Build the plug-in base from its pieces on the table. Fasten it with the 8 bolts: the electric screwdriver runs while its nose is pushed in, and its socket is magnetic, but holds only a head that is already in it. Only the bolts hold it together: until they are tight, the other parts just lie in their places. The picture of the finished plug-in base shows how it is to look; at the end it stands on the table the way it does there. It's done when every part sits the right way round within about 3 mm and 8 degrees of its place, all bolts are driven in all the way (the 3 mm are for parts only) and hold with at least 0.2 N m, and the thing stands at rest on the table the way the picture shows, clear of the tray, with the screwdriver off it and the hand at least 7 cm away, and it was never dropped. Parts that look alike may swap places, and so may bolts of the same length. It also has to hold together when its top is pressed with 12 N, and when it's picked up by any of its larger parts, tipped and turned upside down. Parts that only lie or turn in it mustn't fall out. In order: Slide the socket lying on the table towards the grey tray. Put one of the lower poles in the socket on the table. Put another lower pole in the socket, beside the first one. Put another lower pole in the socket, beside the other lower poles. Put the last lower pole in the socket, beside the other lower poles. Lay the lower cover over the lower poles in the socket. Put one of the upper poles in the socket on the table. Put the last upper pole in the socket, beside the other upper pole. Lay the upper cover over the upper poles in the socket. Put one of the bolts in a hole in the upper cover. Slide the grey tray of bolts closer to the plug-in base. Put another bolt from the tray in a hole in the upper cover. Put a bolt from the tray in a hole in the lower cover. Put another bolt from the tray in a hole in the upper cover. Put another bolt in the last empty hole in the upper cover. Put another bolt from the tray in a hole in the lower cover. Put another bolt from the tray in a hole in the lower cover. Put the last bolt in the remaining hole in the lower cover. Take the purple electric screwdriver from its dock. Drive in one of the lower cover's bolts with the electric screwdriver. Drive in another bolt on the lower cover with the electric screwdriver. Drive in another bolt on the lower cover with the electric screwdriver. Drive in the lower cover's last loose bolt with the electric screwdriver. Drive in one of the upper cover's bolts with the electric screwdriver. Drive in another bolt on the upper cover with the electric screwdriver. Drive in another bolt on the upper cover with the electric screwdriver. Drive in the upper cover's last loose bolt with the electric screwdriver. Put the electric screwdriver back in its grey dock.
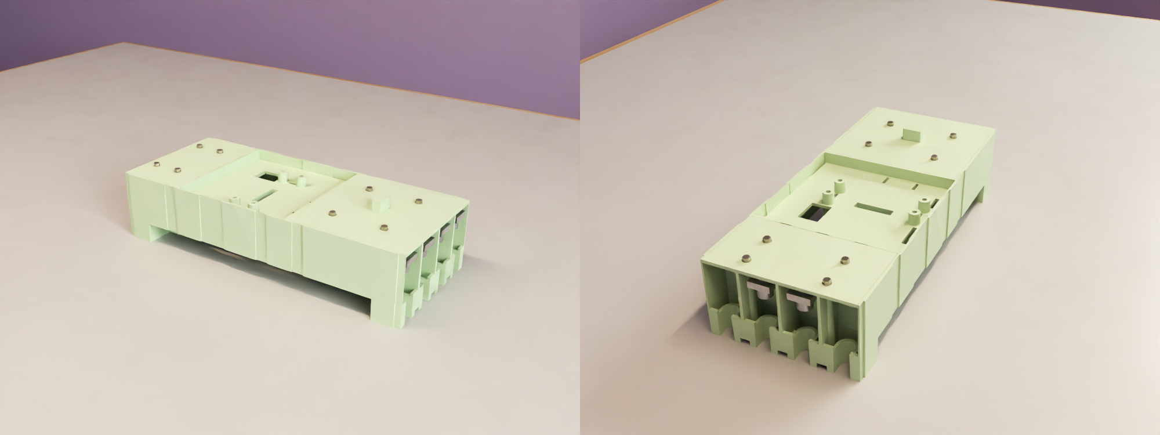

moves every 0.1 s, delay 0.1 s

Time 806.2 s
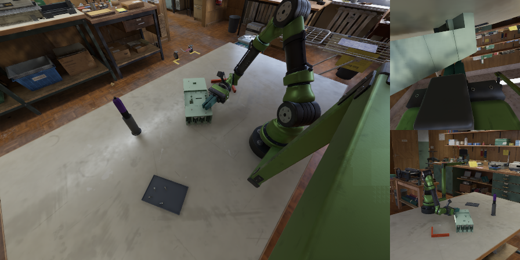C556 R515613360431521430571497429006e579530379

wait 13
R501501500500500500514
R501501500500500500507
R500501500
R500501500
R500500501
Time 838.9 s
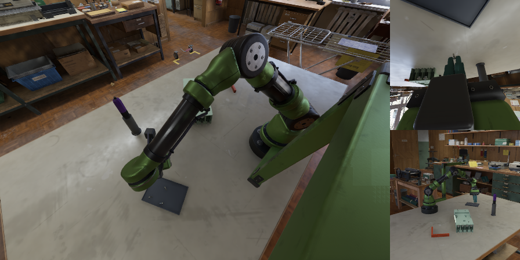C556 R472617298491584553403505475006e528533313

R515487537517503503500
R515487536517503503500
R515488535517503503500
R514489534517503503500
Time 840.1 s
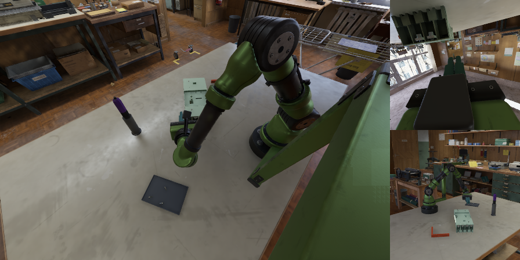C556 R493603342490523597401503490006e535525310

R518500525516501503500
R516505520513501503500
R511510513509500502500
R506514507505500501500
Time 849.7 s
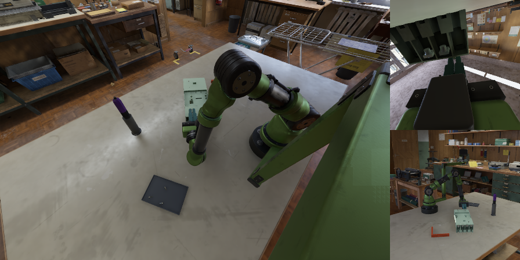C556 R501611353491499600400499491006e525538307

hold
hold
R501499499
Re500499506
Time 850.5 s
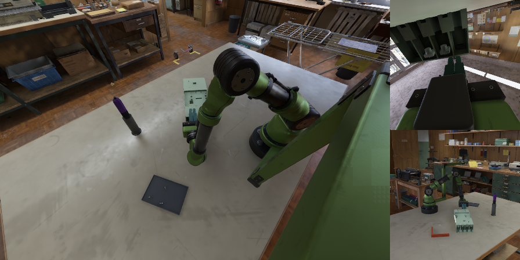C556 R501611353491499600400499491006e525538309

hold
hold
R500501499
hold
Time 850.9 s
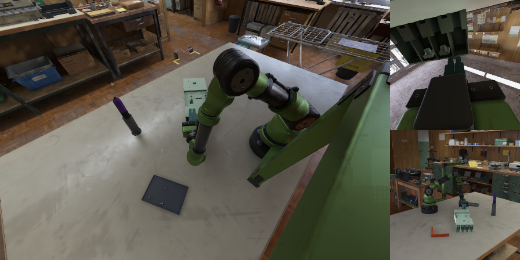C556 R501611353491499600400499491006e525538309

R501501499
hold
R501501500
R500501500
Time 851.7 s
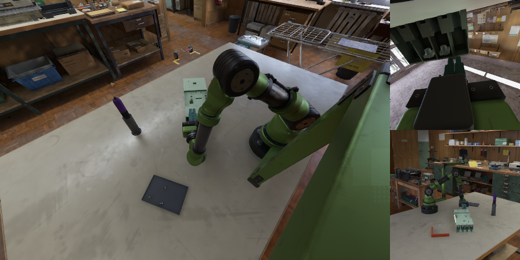C556 R501611353491498600400499491006e525538309

R500504499
R500505499e498502505
R500500500e501499501
hold
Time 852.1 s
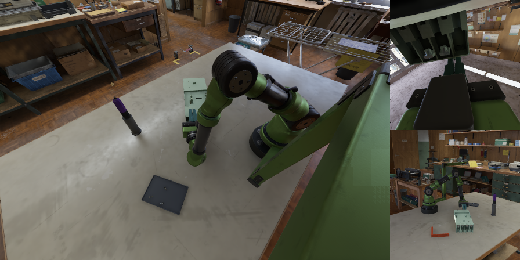C556 R501612353491498600400499491007e524539309

hold
hold
hold
hold
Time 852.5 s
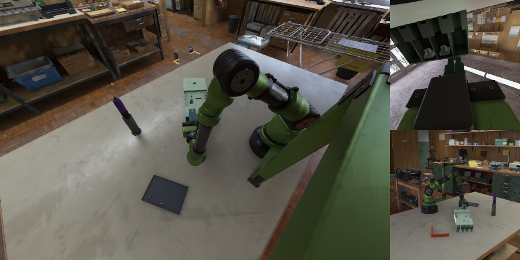C556 R501612353491499600400499491006e525538309

hold
hold
hold
hold
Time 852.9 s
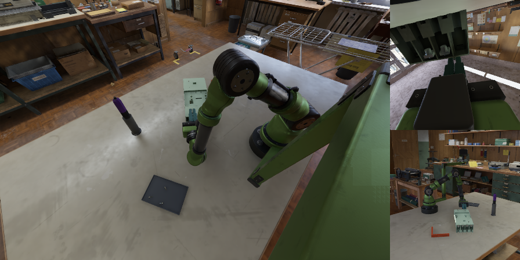C556 R501612353491499600400499491006e525538309

hold
hold
hold
hold
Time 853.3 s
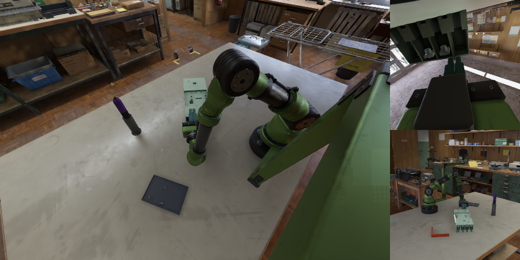C556 R501612353491499600400499491006e525538309

hold
hold
hold
hold
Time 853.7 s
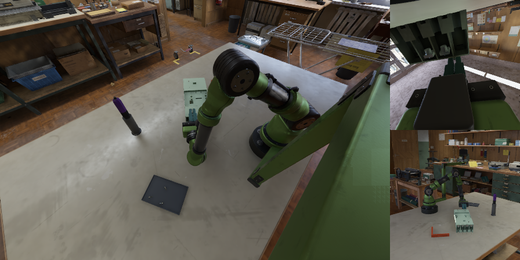C556 R501612353491499600400499491006e525538309

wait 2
R499499499
R498499499
hold
R500501500
hold
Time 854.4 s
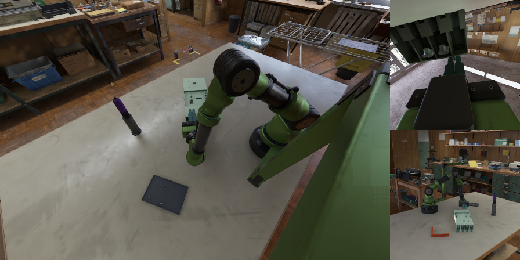C556 R500611353491499600400499491006e525538309

R500500501
hold
R500500500
hold
R500500499
hold
R501500500
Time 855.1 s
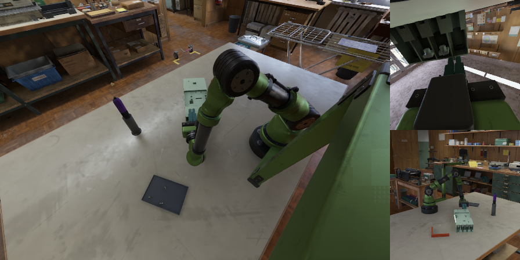C556 R501611353491499600400499491006e525538309

hold
R500500501
R499500501
R498501500
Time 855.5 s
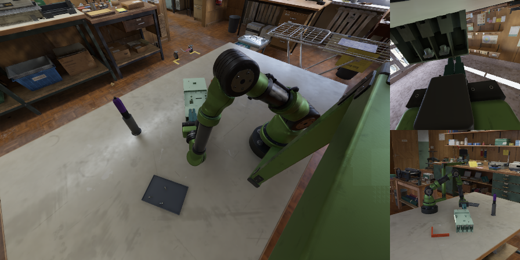C556 R501611353491499600400499491006e525538309

hold
R500502499
R501502499
R501503499
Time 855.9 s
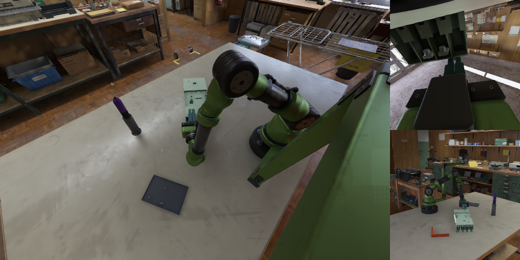C556 R500612353491498600400499491006e525538309

R501504499
R500500500500500500500
R500500500499500499500
hold
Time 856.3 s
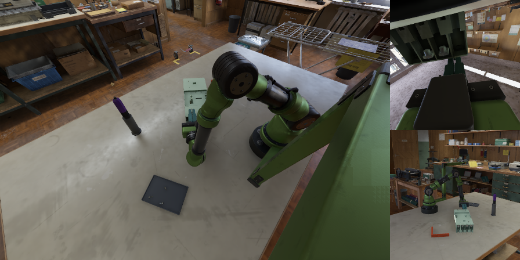C556 R500612353491498600400499491006e524539308

hold
hold
hold
hold
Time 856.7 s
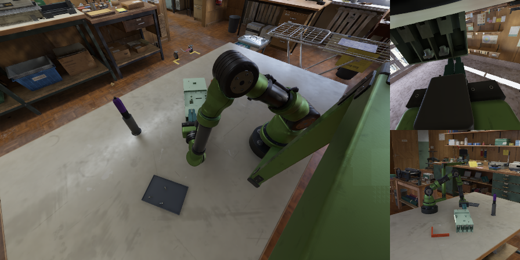C556 R500612353491498600400500491006e525538308

hold
hold
hold
hold
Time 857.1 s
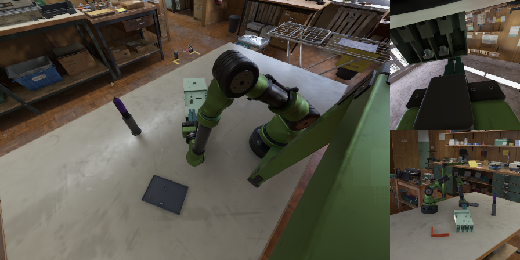C556 R500612353491498600400500491006e525538308

hold
hold
hold
hold
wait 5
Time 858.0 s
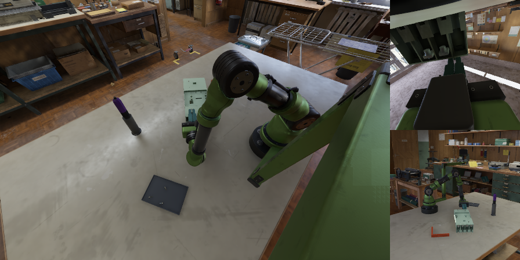C556 R500612353491498600400500491006e525538308

R501499500
R501499500499500500500
R501500500
R501501500
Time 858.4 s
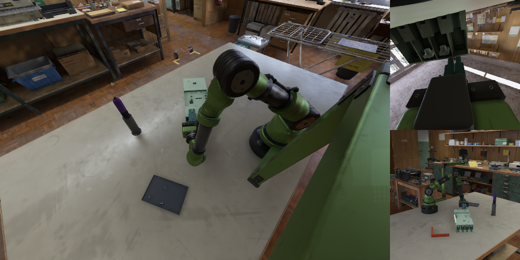C556 R501612353491499600400499491006e525538309

hold
R500501500
R499501500
hold
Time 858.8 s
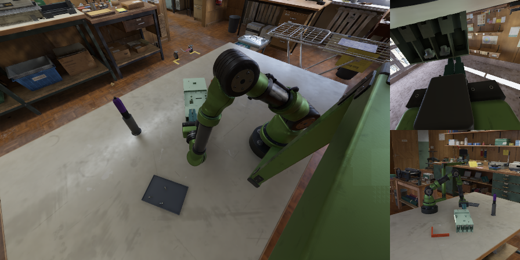C556 R501612353491499600400499491006e525538309

hold
R500501499
hold
hold
R500501500
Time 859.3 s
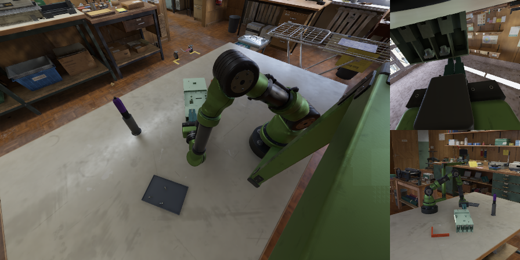C556 R501612353491499600400499491006e525538309

hold
R499501500
hold
R500502500
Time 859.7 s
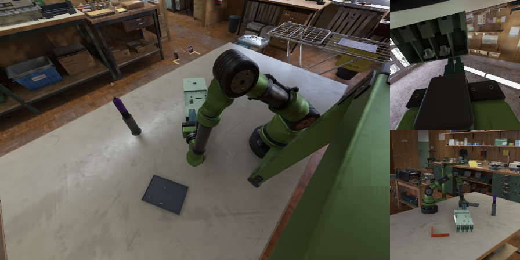C556 R501612353491499600400499491006e525538309

R501503500
R500500500500500500500
R500500500
hold
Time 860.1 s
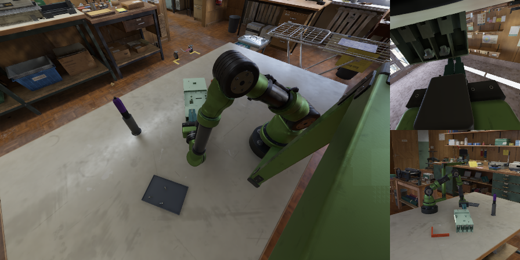C556 R501612353491498600400499491006e525538308

hold
hold
hold
hold
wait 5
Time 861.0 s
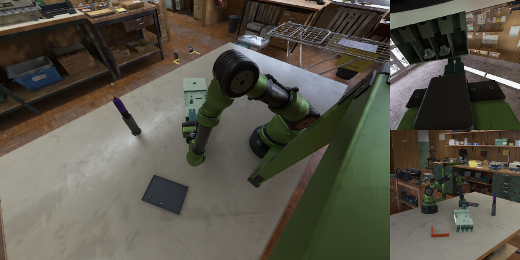C556 R501612353491499600400499491006e525538308

hold
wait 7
R501500500
R502499500
hold
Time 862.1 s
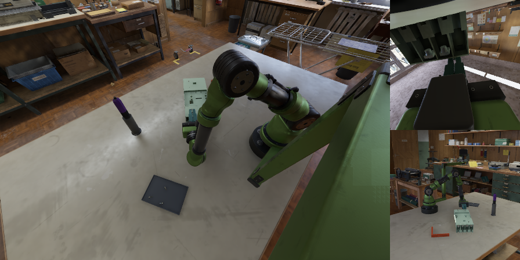C556 R501612353491499600400499491006e525538308

R501500500
R500501500
R500501501
hold
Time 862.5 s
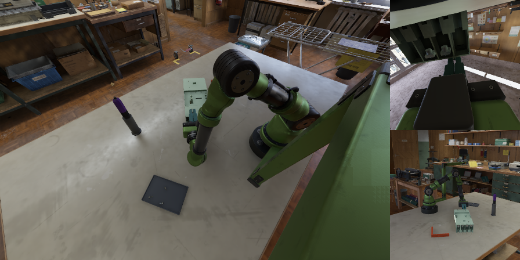C556 R501612353491499600400499491006e525538308

R499500500
hold
R500501499
hold
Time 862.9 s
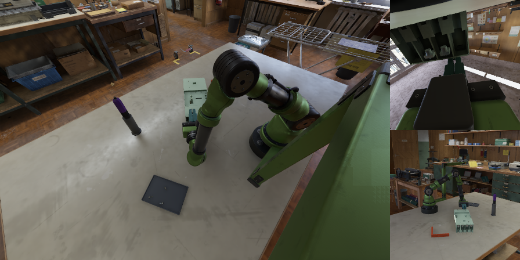C556 R501612353491499600400499491006e525538308

R501500500
hold
R501501501
R500501501
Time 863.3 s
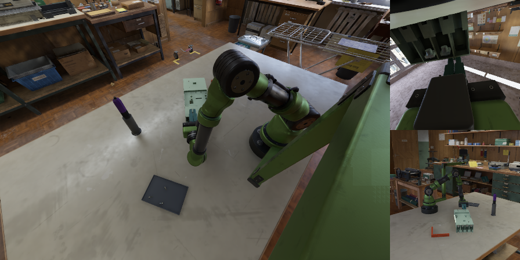C556 R501612353491499600400499491006e525538308

R499501500
hold
R499502500
R500503500
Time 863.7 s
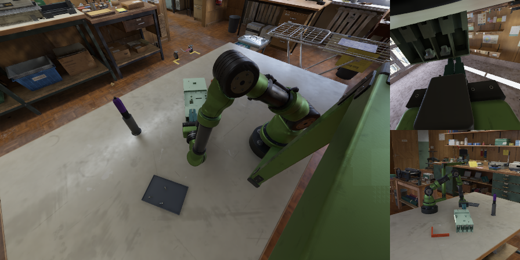C556 R501612353492498600400499492006e525538308

hold
R500500500
hold
hold
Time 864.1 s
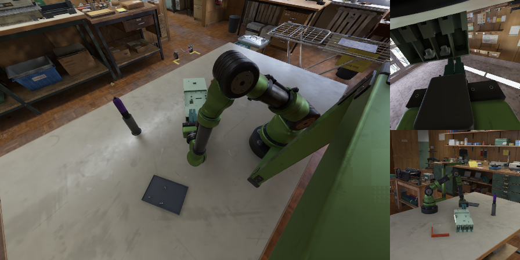C556 R501612353491499600400499491006e525538308

hold
hold
hold
hold
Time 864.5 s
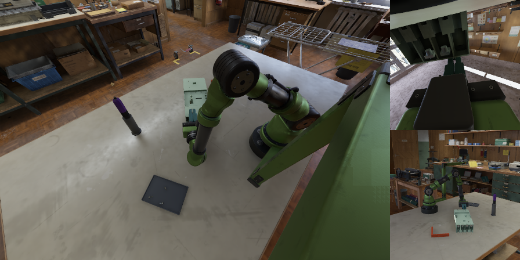C556 R501612353491499600400499491006e525538308

hold
hold
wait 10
R499500499
R497499499
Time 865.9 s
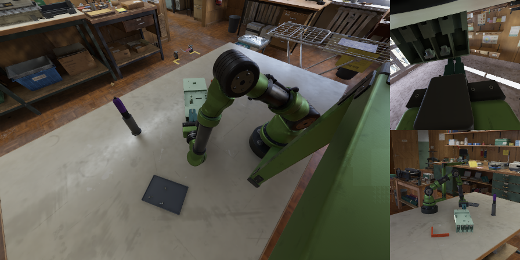C556 R501612353491499600400499491006e525538308

hold
R499500500
R500501501
hold
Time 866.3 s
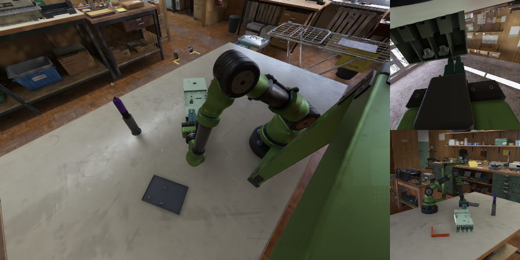C556 R500612353491499600400499491006e525538308

hold
R499501500
R499501499
R500501498
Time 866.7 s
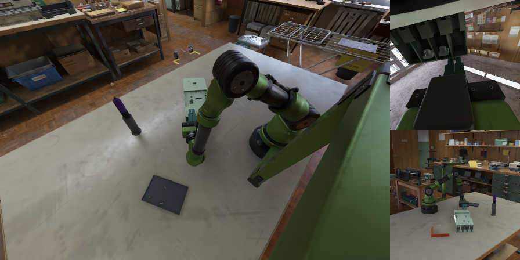C556 R500612353491499600400499491006e525538308

R501501499
hold
R501501501
hold
R500501501
